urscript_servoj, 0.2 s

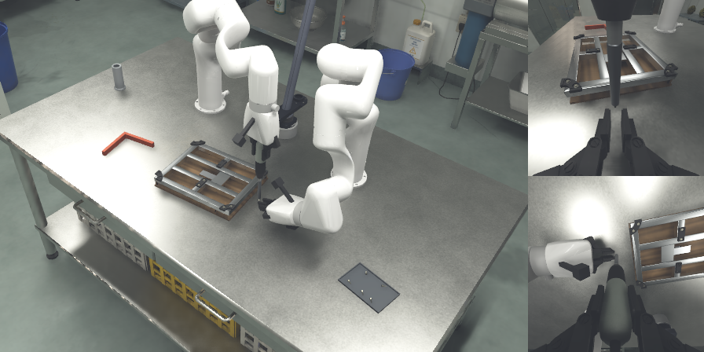R joints 50 34 11 66 -6 80 64, 401 205 1018, 1 1 -100, -6 -100 -1, 31. L joints 6 25 -24 137 67 83 -165, 403 239 815, -7 -91 -41, -100 8 0, 14. Camera 1370 960 1989, -60 -46 -66, -63 78 3
servoj([0.8757, 0.5905, 0.1986, 1.1536, -0.1097, 1.3974, 1.1166]) # right
rq_move(167) # right
servoj([0.1118, 0.4367, -0.4242, 2.3870, 1.1664, 1.4402, -2.8723]) # left
rq_move(215) # left

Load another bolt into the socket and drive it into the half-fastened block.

servoj([0.8817, 0.5981, 0.1986, 1.0986, -0.1103, 1.4436, 1.1164]) # right
rq_move(255) # right
servoj([0.0635, 0.4612, -0.4493, 2.3391, 1.1107, 1.4872, -2.8743]) # left
